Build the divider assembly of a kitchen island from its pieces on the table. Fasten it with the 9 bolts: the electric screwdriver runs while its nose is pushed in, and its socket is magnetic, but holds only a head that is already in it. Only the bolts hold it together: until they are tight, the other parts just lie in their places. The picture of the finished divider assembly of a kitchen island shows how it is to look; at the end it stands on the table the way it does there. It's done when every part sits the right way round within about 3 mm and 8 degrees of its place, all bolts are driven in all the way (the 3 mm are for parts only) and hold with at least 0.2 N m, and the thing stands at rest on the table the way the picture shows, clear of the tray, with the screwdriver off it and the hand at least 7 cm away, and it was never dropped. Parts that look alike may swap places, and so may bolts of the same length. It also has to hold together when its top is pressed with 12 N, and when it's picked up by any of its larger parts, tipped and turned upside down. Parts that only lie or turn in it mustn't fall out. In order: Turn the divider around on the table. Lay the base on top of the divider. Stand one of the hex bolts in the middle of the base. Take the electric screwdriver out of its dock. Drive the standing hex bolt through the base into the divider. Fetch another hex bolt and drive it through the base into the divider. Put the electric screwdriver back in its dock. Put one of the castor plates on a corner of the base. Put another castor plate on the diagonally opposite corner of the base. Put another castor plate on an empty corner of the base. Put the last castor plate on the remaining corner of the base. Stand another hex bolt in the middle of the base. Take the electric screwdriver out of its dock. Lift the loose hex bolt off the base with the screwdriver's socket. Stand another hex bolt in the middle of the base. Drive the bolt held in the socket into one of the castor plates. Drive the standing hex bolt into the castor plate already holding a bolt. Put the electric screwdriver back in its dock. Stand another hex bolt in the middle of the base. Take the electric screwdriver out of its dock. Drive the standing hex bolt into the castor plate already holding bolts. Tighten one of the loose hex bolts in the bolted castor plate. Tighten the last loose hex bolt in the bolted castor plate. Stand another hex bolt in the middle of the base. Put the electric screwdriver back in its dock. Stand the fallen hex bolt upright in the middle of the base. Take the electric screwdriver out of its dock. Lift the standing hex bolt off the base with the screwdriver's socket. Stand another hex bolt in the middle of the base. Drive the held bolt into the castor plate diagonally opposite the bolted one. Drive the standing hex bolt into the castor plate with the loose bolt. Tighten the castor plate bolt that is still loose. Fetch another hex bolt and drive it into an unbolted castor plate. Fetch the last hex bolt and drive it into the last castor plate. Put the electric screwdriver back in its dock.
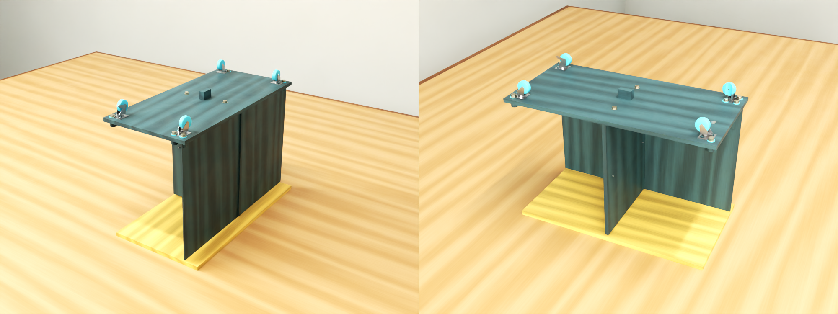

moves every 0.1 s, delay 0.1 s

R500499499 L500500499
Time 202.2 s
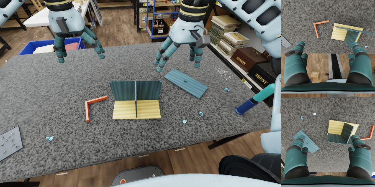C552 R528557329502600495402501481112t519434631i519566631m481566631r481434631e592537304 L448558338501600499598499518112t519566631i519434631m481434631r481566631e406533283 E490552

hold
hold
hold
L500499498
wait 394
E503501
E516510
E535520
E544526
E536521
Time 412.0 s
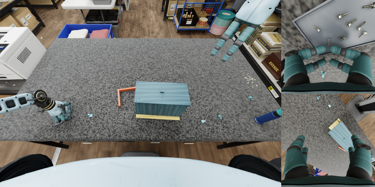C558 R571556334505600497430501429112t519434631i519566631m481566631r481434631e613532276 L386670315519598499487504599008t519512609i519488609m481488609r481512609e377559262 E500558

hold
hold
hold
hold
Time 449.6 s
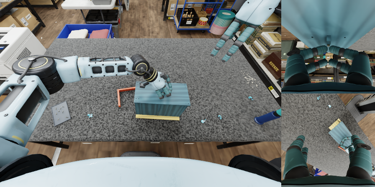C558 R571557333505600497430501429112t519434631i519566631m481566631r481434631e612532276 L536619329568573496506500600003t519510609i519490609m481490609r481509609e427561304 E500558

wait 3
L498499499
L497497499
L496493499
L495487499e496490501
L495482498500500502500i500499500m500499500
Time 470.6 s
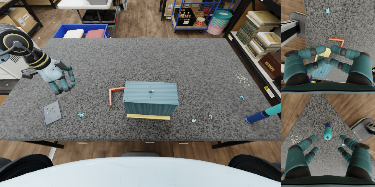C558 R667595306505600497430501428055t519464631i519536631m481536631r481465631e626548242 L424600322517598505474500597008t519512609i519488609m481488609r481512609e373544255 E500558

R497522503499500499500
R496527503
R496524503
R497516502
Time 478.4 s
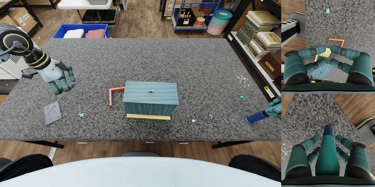C558 R666629308505600496430501428036t519474631i519526631m481527631r481474631e626552248 L425600322517598505474500597008t519512609i519488609m481488609r481512609e373544255 E500558

Rt500506500m500494500r500505500
Rt500504500i500496500m500495500r500505500
Rt500501499i500499500m500498499r500501500
Rt500506498i500492498m500491497r500508498
Rt500511496i500485495m500484494r500515495
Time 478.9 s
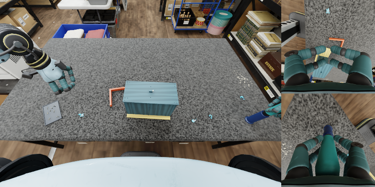C558 R666629308505600496430501428023t519481631i519521631m481519631r481480631e626552248 L425600322517598505474500597008t519512609i519488609m481488609r481512609e373544255 E500558

Rt500519492i500473488m500473487r500527487
Rt500526487i500465479m500466479r500534479
Rt500525487i500466479
Rt499525487i500465478m500469480r500530481
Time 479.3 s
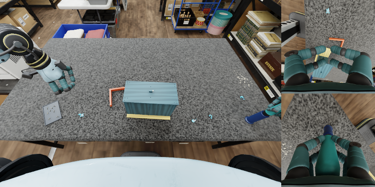C558 R666629308505600496430501428013t519486629i519515629m481510628r481489628e626552248 L425600322517598505474500597008t519512609i519488609m481488609r481512609e373544255 E500558

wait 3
R500500499500501500500
Ri500465477
hold
hold
Rr500528482
hold
hold
Rt498525486
hold
hold
Rt499524487m501471481
Rm501471481r501528482
Ri501465477m501471481r501528482
Rt498525486i501465477m501471481r501528482
R500497498i501465477m501471481r501528482 L502500500500501499500i500501499m500501499r500499499
R500486499i501465477m501471481r501528482 L510504503501503495500t500499500i500501500m500501500r500499500
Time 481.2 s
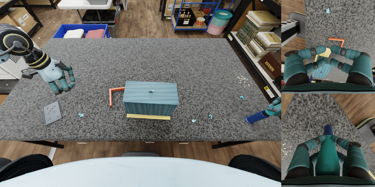C558 R666629308505600496430501429011t520487629i519514629m481509628r481490628e626552248 L425600322517598505474500597008t519512609i519488609m481488609r481512609e373544255 E500558

R500472499i501465477m501471481 L520508507503506489500
R500456499i501465477m501471481 L533514511504510482500t500498499i500503498m500503498r500497498
R499445499i501465477m501471481r501528483 L541518514505514476500t500497498i500505497m500504497r500496497
R499440499i501465476m501471481r501528482 L546522518505516472500t500497498i500506497m500506497r500494497
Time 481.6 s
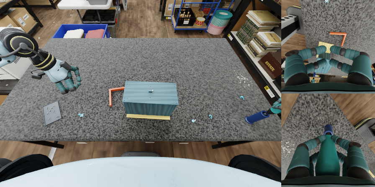C558 R666621308505600496430501429011t520486629i519514629m481509628r481490628e626550246 L432603325530595505481500598005t519511609i519489608m481489608r481510608e373545257 E500558

R498440499i501465476m501471481r501528482 L547526519504516470500t500498499i500503499m500503499r500497499
R495442500i501465476m501471481r501528482 L544530519503515471500t500498499i500503499m500503499r500497499
R490445501i501465476m501471481r501528482 L540534518502513474500t500498500i500503499m500503499r500497499
R481448502i501465476m501472481r501527482 L534541516502509481500
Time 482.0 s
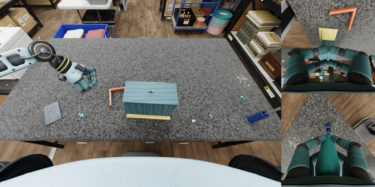C558 R666603308506600496430501429011t520487629i519514629m481509628r481490628e626548243 L449610331557582499500501600000t519508607i519494607m481493607r481507607e376547265 E500558

R470451504i501465476m501472481r501527482 L529547513t500498500m500503499r500497499e519518532
R457456506i501465476m501472481r501527482 L523553510t500498499i500503499m500504498r500496498
R446459507i501465476m501472481r501527482 L519557507501500498500t500497499
R439462509i501465476m501472481r501527483 L516561506m500504498r500496498
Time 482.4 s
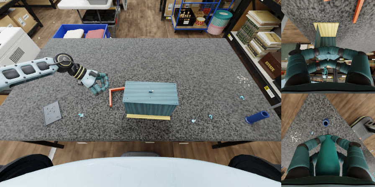C558 R656588309506600496430502429011t520487629i519514629m481509628r481491628e626547241 L459625335567574496506500600000t519507607i519495607m481494607r481506607e382553275 E500558

R435462510i501465476m501472481r501527483 L514563505i500503498
R434463510i501465476m501472481r501527483 L513563505m500504498r500496498
R434466510i501465476m501472481r501527483 L513559505i500504498
R435471509i501465476m501472481r501527483 L511548504
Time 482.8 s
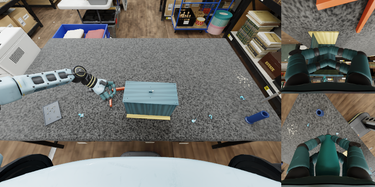C558 R637577313506600496430502429011t520487629i519514629m481509628r481491628e626546241 L464645337568573496507500600000t519507608i519495607m481494607r481506607e389562282 E500558

R437478509i501465476m501472481r501527483 L508536502
R439485508t499523487i500466478m500470479r500529480 L504522500
R440491508 Lt500497498m500505497
R439496508
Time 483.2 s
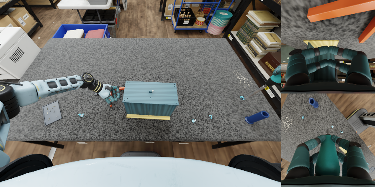C558 R618571316506600496430502429010t520488629i519514629m481508628r481491628e626546245 L466656338568573496506500600000t519507608i519495607m481494608r481506608e395570286 E500558

R438499507 Lr500495497
R438500507e495495525
R439500508
R439501509
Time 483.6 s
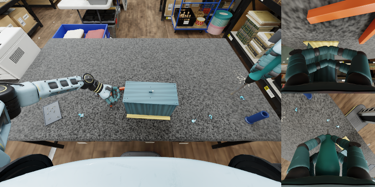C558 R599571319506600496430502429010t521488629i519514629m481508628r481491628e625545252 L466657338568574497506499600000t519507608i519495607m481494608r481506608e395571286 E500558

R439501509e489494533
R439502509
R439502508
R439503508
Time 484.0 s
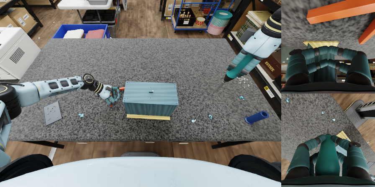C558 R580572322506600496430502429009t521488629i519514629m481508628r481491628e622544262 L466657338568574497506499600000t519507608i519495607m481494608r481506608e396570286 E500558

R440503507
R440503507
R439503508e474493538
R439502508
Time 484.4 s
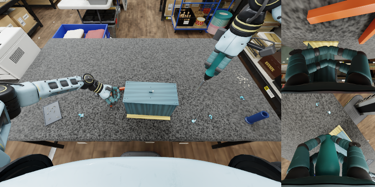C558 R562573325506600496430502429009t521488629i519514629m481508628r481491628e616542274 L467657338568574497506499600000t519507608i519495607m481494608r481506608e396570286 E500558

R439501507501500501500
R439501507
R439502507
R438502507
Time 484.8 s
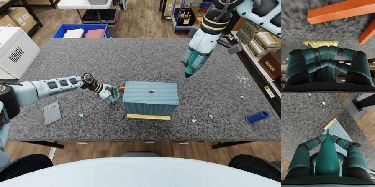C558 R543573328506600497430502429009t521488629i519514629m481508628r481491628e606539286 L467656338568574497506499600000t519507608i519495607m481494608r481506608e395570285 E500558

R440502507
R448501506
R460501504t497522488
R475500501
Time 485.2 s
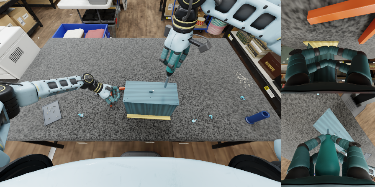C558 R526574330506600497430502429009t521488629i519513629m481508628r481491628e594537296 L467656338568574497506499600000t519507608i519495607m481494608r481506608e396570285 E500558

hold
hold
hold
hold
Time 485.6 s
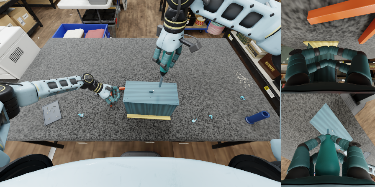C558 R521574331505600497430502429009t521488629i519513629m481508628r481491628e589537298 L467656338568574497506499600000t519507608i519495607m481494608r481506608e396570285 E500558

hold
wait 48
L507501498
L517504496500499500500e509500508
L529508495
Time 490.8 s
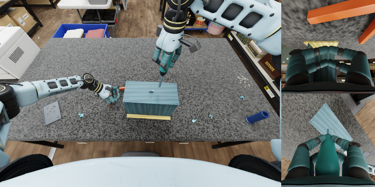C558 R521574331505600497430501429009t521488629i519513629m481508628r481491628e589537298 L467656338568574497506499600000t519507608i519495607m481494608r481506608e396570285 E500558

L539511495
L545513496
L548514497
L548514497
